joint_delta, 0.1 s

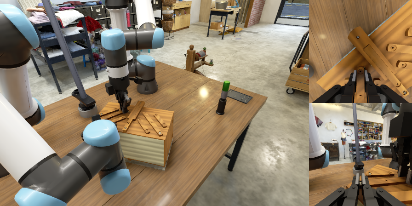R joints 11 31 96 38 59 1, 334 -102 188, -94 34 -3, 34 94 1, 4. L joints 39 1 112 113 90 -64, 343 21 197, 0 0 -100, 98 -22 0, 15. Camera 854 -306 619, -58 58 -57, 72 70 -3

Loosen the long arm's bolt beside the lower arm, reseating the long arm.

R496500505500494500496 L500501501502500499485
